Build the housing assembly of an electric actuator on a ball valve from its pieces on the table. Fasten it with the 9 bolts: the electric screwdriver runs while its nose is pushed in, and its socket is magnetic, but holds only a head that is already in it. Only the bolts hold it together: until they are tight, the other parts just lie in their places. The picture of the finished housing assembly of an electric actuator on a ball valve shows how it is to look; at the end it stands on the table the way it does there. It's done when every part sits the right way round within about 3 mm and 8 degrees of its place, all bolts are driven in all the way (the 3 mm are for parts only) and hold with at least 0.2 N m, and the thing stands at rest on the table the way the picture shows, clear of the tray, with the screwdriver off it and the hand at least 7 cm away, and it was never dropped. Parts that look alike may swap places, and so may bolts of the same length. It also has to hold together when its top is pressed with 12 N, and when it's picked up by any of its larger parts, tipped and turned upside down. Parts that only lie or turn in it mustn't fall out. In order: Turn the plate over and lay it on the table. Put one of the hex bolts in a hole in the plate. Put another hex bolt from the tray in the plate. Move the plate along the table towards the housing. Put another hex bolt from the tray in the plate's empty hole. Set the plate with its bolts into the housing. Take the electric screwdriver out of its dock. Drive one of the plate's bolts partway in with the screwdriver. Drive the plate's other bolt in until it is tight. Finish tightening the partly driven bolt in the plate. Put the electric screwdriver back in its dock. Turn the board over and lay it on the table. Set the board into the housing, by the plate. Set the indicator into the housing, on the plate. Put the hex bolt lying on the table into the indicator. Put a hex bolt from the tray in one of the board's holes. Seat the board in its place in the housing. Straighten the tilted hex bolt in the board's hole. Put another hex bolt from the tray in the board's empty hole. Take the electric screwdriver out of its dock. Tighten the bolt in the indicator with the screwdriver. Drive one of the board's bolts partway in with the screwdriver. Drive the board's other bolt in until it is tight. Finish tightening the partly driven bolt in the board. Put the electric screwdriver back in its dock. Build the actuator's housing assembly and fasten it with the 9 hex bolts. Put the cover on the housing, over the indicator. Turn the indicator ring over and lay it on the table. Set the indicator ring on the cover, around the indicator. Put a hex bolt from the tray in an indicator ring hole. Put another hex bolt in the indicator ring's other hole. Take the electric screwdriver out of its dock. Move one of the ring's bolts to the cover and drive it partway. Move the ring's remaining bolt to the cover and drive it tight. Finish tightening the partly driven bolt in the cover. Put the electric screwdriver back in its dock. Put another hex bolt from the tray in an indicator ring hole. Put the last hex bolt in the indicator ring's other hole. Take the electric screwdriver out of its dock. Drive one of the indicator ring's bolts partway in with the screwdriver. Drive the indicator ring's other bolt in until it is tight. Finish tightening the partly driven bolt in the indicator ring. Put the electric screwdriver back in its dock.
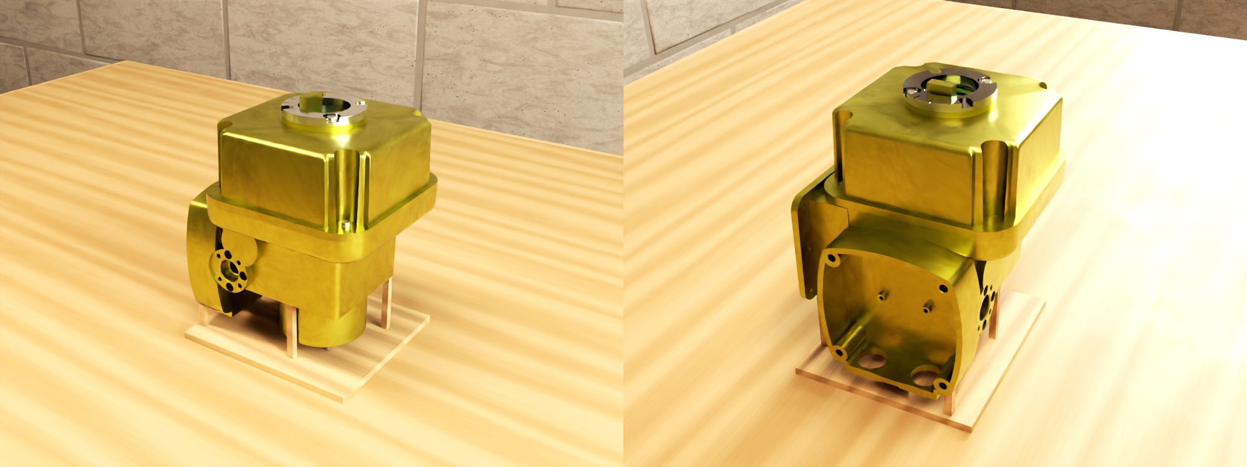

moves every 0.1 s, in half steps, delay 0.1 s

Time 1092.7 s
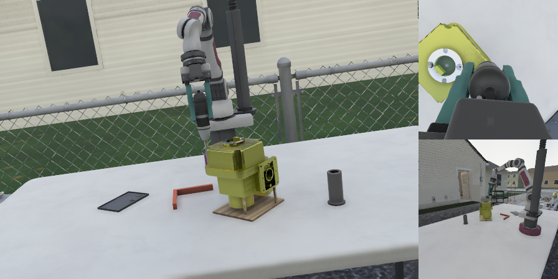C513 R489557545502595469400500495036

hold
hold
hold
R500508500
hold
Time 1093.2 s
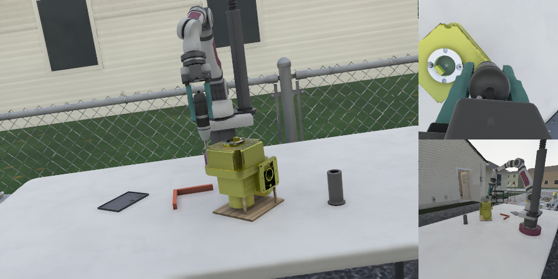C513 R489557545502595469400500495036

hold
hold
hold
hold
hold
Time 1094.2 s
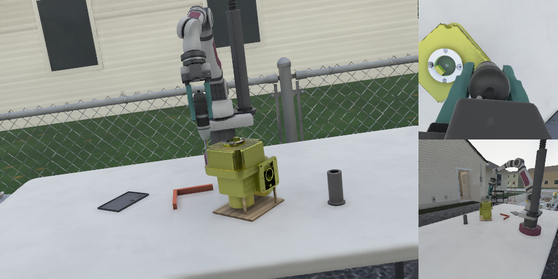C513 R489557545502595469400500495036

R500464500
R498460500
R500456500500500500500
R506456501
R517458504
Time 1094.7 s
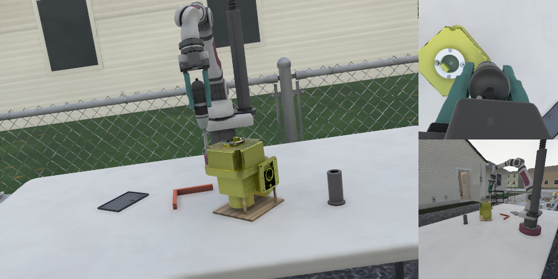C513 R489547545502595470400500495036

R535462508500500500500
R550468513
R566474517
R570482518
R561492514
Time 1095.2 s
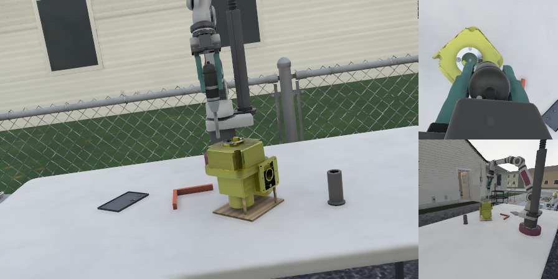C513 R502538549501595470400500496036

R550500511
R530502507
R515502503
hold
R500500502
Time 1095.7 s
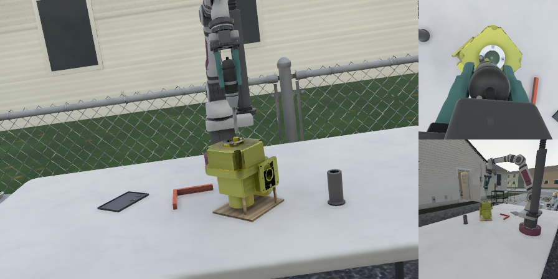C513 R511538551501595470400500495036

hold
R500498500
hold
hold
hold
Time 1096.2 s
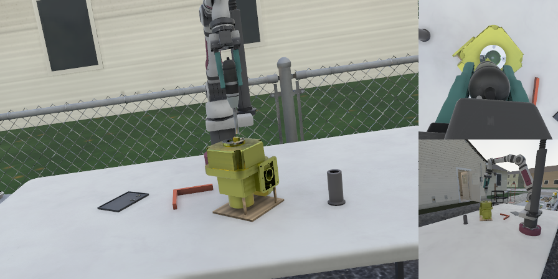C513 R511538551501595470400500495036

hold
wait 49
R503500495
R509502487
R513502485
R513504487
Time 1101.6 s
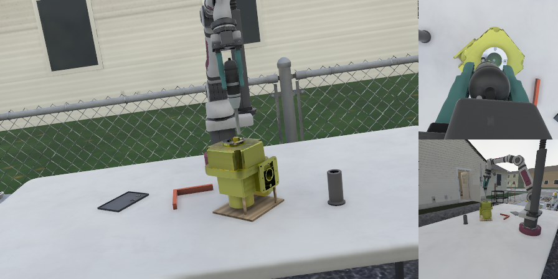C513 R513539549501596470400500495036

R510504489
R507502494
R503500497
hold
hold
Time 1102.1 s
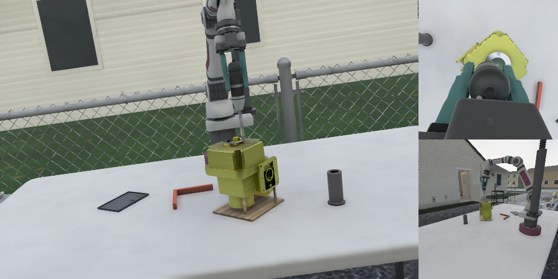C513 R515540547501595470400500495036

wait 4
R500502500
hold
R500502502
R499502502
hold
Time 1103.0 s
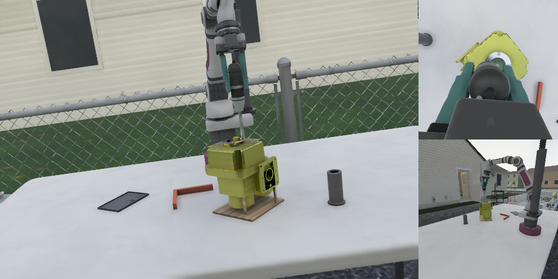C513 R515541547501595470400500495036

hold
R500500498
hold
hold
hold
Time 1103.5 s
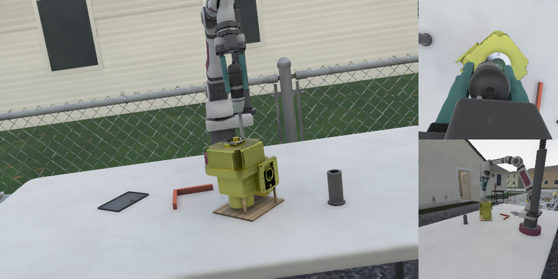C513 R514541547502595470400500495036

hold
hold
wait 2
R502500500500486500500
R502500500500472500500
R502500500500466500500
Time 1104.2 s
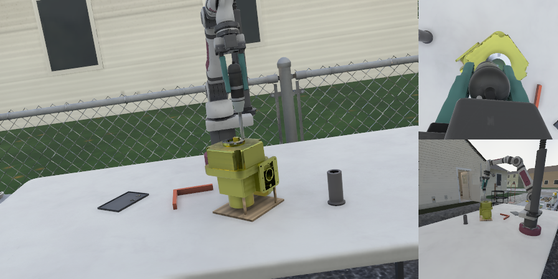C513 R515541547505595471401500485036

R502500501500464500500
R502500501500464500500
R502498501500464500500
R502496501500478500500
R500494500
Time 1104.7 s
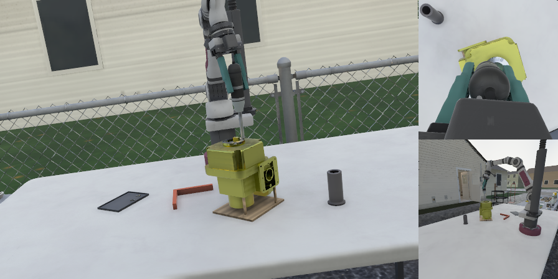C513 R515541547514595473410501456036

R500490500
R500488500
R500486500
R500484500
R499484504
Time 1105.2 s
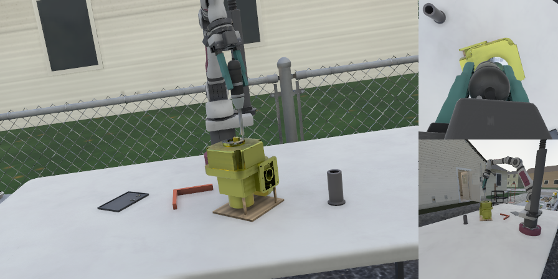C513 R515538547514595474410501456036

R500486508
R502488516
R502492524
R502494524
R501496520
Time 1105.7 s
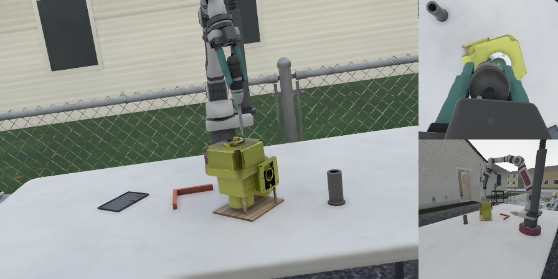C513 R516536552514595473410501456036

R499498513
hold
hold
hold
hold
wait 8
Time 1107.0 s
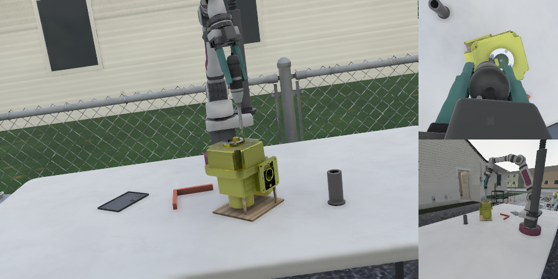C513 R516536553514595473410501456036

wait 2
R502498500
R507496496500506500500
R515496492500516502500
R524498488500526500500
R533506484500534500500
R539516482500538500500
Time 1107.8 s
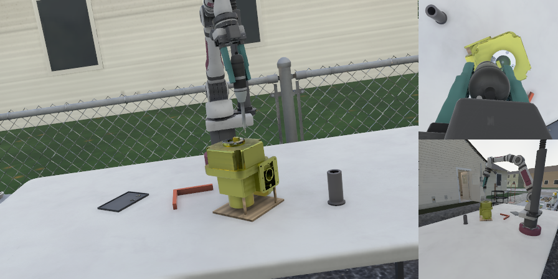C513 R519536552510596472406500467036

R536526485498534499500
R526534490498526499500
R517540494500518498500
R507544496500508500500
R502540500
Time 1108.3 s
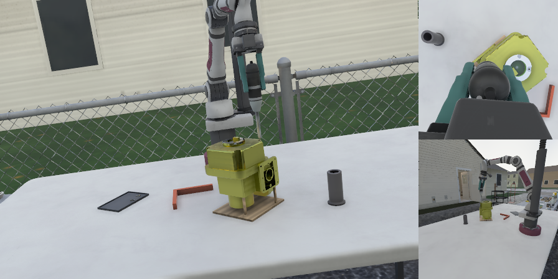C513 R527545548501595470400500495036

R500534502
R500526502
R500516500
R498508500
hold
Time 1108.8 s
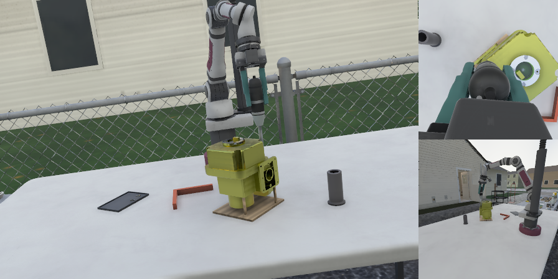C513 R527553547501595470400500495036

hold
hold
hold
hold
hold
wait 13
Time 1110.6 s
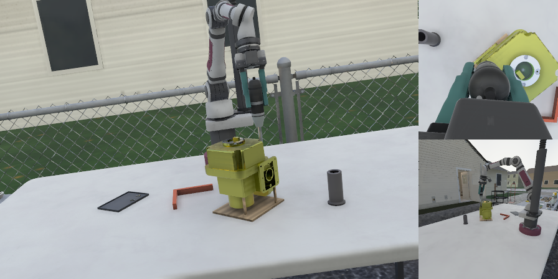C513 R527554548501595470400500495036

hold
hold
hold
hold
hold
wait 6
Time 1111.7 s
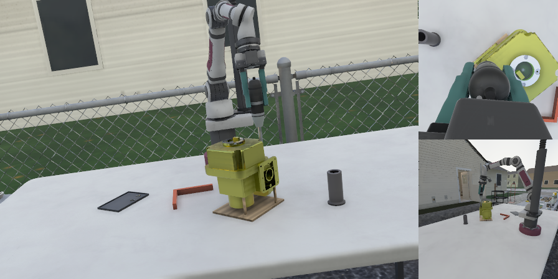C513 R527554548501595470400500495036

hold
hold
hold
hold
hold
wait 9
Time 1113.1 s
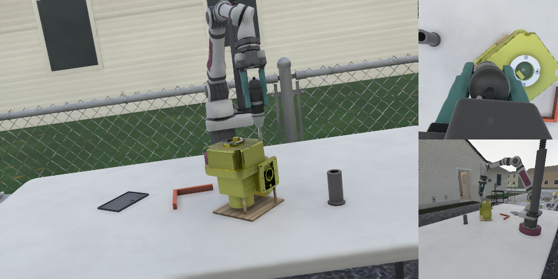C513 R527554548501595470400500495036

hold
hold
hold
hold
hold
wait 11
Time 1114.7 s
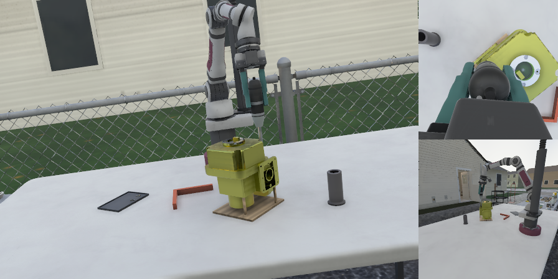C513 R527554548501595470400500495036

hold
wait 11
R500500498500500498500
hold
hold
hold
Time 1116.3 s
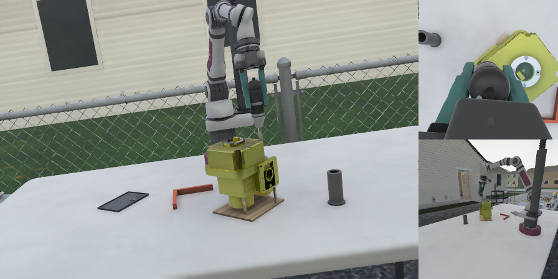C513 R527554547502595470400500495036

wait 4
R500500500
R500502500
R500502500
R500502500
hold
hold
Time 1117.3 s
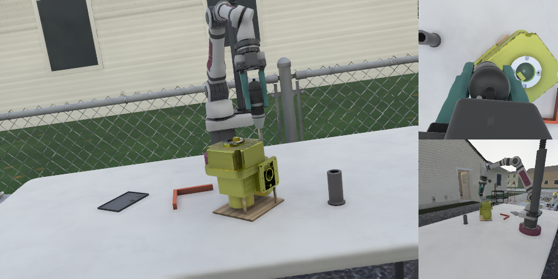C513 R527555547502595470400500495036

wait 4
R500498502
R499500502
R499502502
R500504502
hold
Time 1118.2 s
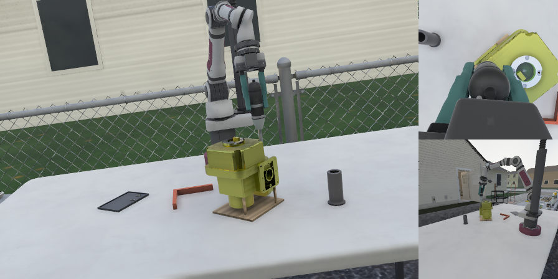C513 R527556548502595469400501495036

R500500500
R498500500
hold
hold
hold
hold
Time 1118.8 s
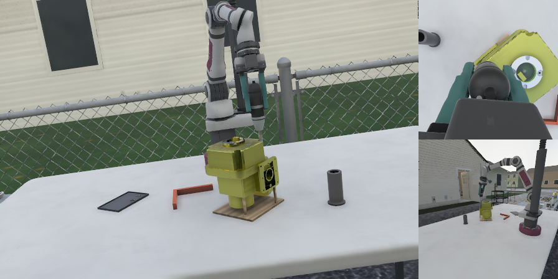C513 R527556548502595469400501495036

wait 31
R500500502
R500502502
R500506500
R500508500
hold
hold
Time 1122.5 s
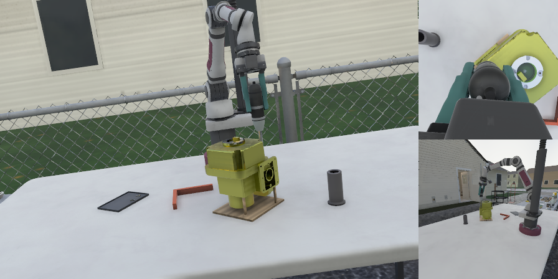C513 R527557548502595469400501495036

R500506502
R500508502
R500508500
hold
R500508500
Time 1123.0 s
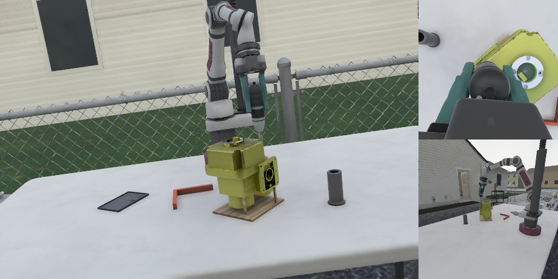C513 R527557548502595469400500495036

hold
R500508502
hold
R500508500
hold
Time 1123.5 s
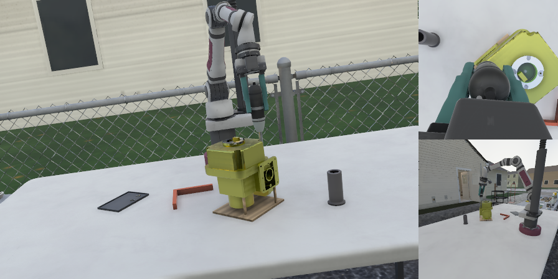C513 R527557548502595469400500495036

hold
R500510502
hold
hold
hold
